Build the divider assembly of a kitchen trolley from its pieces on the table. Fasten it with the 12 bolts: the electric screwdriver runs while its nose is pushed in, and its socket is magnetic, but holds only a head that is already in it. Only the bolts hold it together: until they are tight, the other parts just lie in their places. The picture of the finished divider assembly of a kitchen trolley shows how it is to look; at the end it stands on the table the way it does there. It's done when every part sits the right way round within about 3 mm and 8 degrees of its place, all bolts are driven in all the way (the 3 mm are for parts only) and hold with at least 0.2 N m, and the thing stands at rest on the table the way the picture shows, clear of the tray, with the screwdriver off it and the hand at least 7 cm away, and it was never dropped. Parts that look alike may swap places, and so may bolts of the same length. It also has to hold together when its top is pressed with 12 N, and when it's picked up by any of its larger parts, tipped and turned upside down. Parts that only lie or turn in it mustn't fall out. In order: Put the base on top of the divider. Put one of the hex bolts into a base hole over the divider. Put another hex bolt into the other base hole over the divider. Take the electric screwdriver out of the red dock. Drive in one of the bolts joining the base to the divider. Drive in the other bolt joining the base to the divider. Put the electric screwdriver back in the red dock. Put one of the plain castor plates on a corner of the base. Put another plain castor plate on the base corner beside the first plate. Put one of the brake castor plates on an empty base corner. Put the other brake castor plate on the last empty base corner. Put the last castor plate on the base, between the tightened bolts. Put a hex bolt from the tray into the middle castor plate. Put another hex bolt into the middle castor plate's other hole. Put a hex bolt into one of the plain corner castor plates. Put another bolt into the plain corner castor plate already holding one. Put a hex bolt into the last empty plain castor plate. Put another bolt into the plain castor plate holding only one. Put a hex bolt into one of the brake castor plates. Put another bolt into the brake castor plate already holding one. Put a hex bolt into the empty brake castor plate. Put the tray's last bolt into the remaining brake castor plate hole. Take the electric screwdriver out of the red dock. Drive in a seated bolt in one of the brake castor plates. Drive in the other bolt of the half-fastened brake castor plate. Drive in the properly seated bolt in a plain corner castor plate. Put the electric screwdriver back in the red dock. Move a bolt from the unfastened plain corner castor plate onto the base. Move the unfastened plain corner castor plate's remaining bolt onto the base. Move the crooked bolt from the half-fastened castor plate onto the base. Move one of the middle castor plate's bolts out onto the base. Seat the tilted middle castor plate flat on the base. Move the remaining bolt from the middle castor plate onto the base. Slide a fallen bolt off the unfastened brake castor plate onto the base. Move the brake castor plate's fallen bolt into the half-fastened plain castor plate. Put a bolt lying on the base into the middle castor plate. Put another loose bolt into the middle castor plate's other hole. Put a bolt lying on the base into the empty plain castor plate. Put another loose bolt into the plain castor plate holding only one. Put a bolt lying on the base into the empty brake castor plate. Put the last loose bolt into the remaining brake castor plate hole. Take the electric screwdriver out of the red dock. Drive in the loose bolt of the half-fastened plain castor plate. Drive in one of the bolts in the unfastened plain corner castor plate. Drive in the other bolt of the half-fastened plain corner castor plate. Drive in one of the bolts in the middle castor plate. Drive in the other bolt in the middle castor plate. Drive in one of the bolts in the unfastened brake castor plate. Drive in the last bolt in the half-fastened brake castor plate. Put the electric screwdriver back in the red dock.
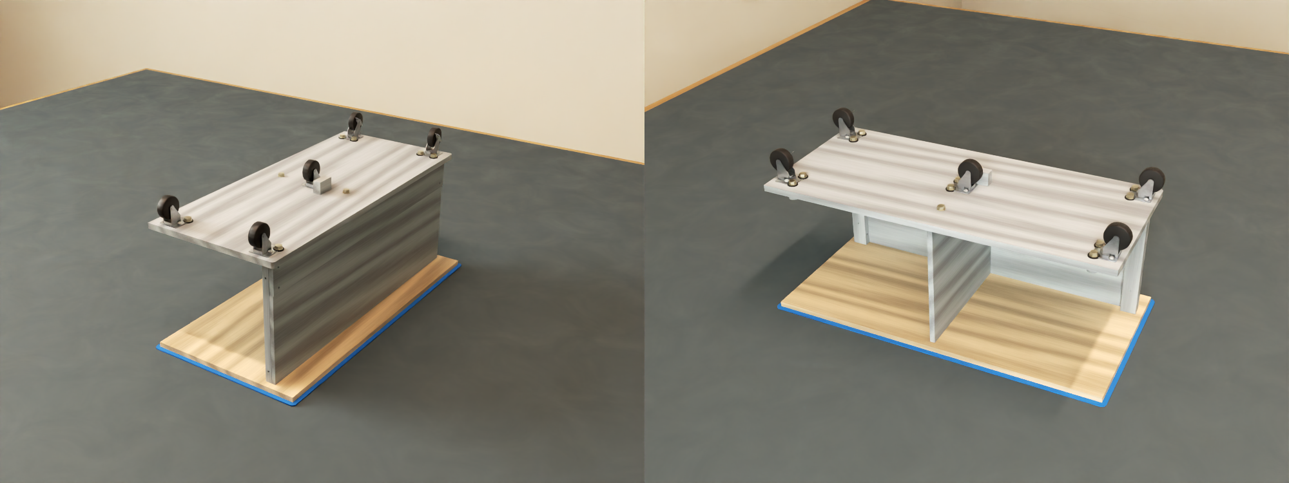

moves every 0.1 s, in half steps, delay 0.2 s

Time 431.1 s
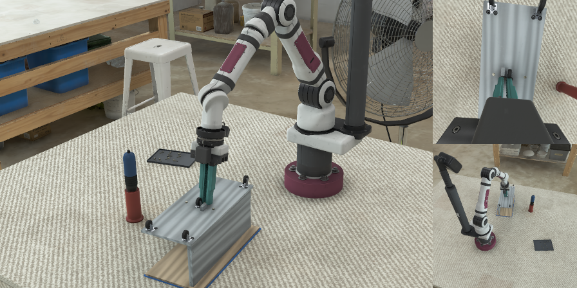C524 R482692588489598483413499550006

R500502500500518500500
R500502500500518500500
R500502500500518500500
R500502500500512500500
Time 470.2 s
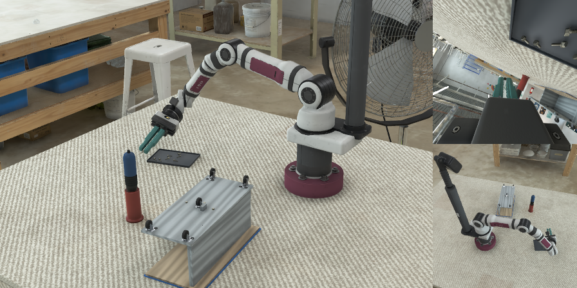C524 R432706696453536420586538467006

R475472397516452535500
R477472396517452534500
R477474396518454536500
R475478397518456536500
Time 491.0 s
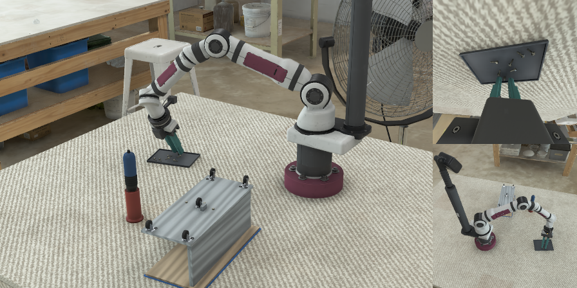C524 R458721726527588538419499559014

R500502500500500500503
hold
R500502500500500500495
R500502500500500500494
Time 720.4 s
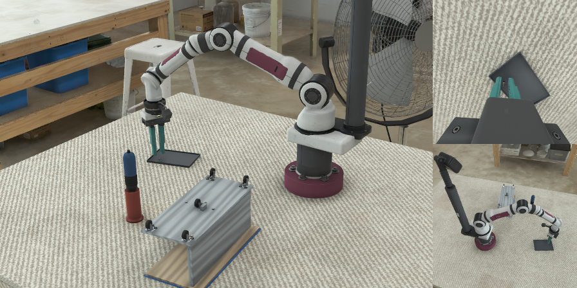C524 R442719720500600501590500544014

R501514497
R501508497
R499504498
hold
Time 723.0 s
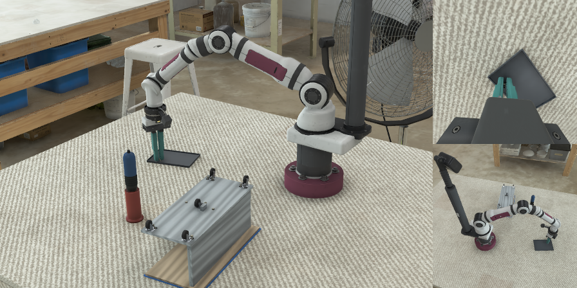C524 R443723718500600501591500541006

R506486499500508500500
R514488496500524500500
R525492495500542500500
R534494492500560500500
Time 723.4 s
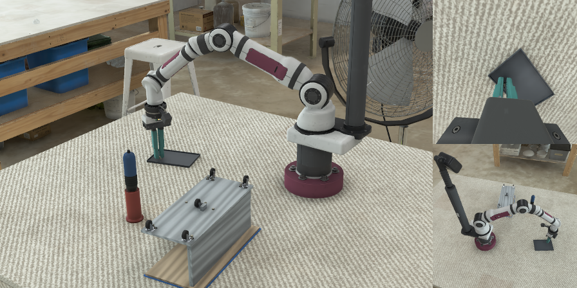C524 R443721718500600501592500539006

R541498490500572500500
R544500488499576498500
R542502489499568498500
R530506492500550500500
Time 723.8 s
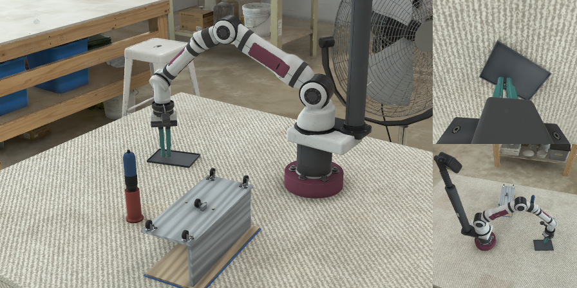C524 R450720717500600501600500500006

R518510494500532500500
R508514498
R503514501499504498500
R500510500
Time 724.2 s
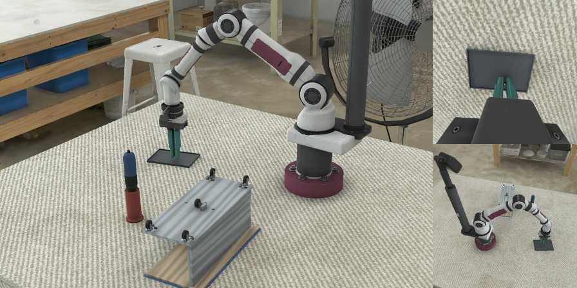C524 R457721715500600501592501462006

R500506500
hold
hold
hold
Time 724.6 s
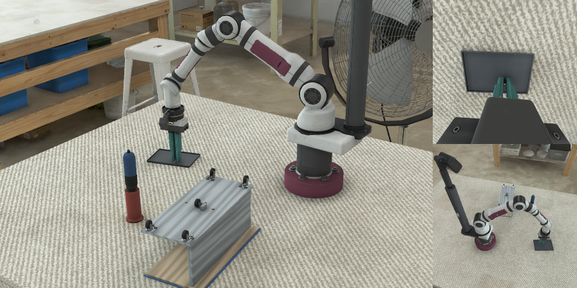C524 R457723715500600500592500460006

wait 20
R500502500500500500507
hold
hold
hold
hold
R500498500
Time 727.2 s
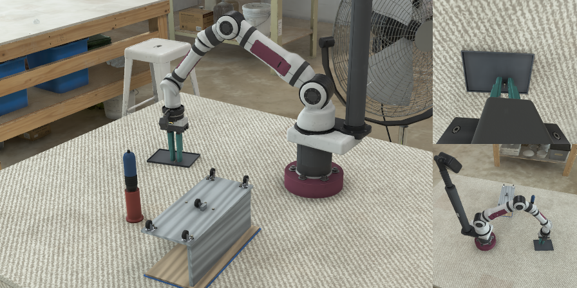C524 R457723715500600500592500460013

R500494500
R498488501
R500484500495500499507
R503484501486502499500
R503486501476502498500
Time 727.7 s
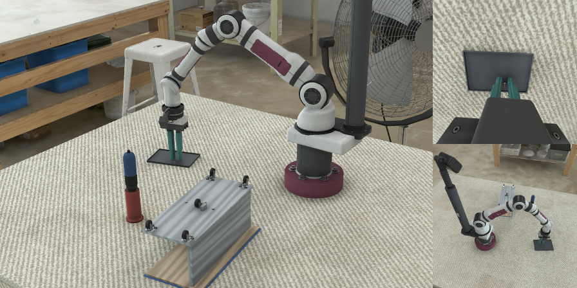C524 R457721715500600500592500460013

R501492497462502499500
R498496497451500503500
R495496496442500511500
R495496496438500517500
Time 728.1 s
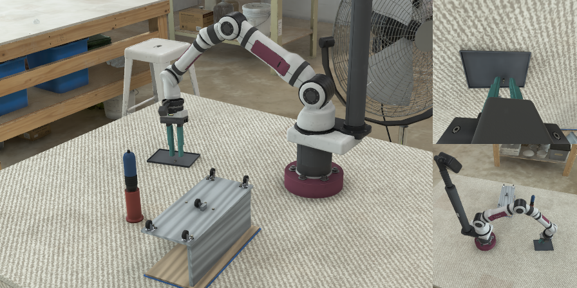C524 R458719715502598479591489460020

R497496495440502523500
R498496497441504530500
R502496499444508535500
R503496501449510536500
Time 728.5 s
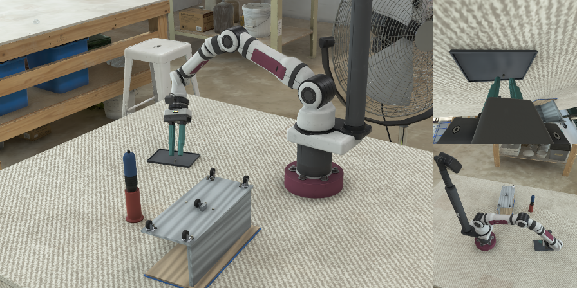C524 R457718713491579439593485466020

R503496501460512535500
R504496502470512531500
R504496502480510521500
R502496503486506512500
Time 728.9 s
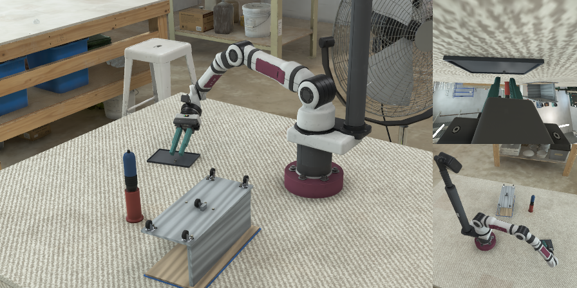C524 R457717713470549418593496463020

R501498502494502506500
hold
hold
hold
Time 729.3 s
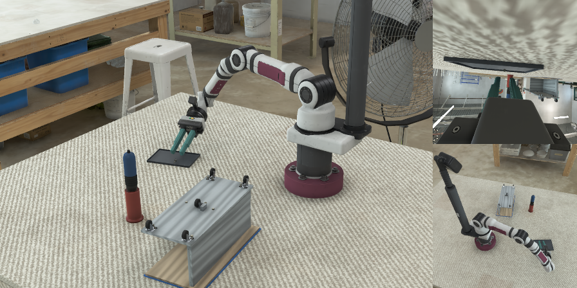C524 R458717714463540416592500460020

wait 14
R499504498
R498510497500498500494
R494516494
R493518492500498500500
R494516494500498500497
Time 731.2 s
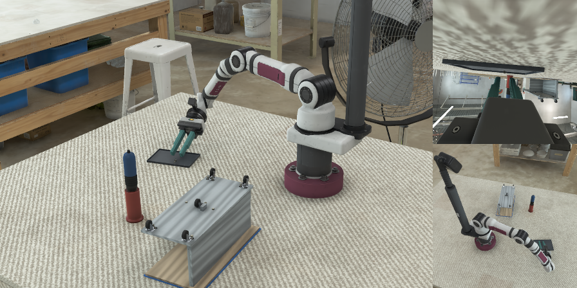C524 R457718713464540416592500461020

R495514496
R497510499
R500506500
hold
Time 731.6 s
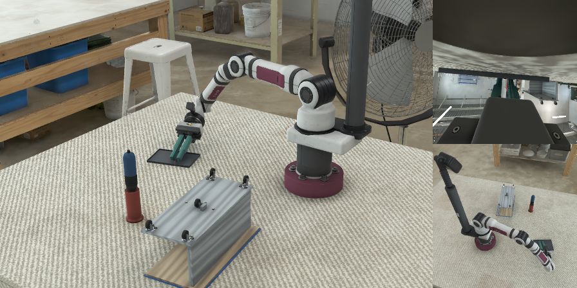C524 R456721712465540415592500462012

R500502500500500500496
hold
R500502500500500500497
hold
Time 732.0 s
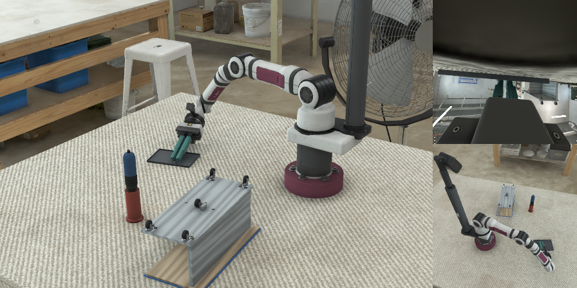C524 R456721712465539415592500462007

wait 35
R500498500
R500494500
R501482497502500499500
R502472492503498498500
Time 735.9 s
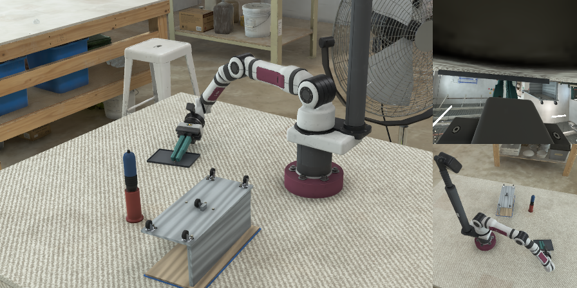C524 R456721712465539415592500462006

R500466477506492494500
R501464458509486488500
R504462435516478484500
R509462419523472480500
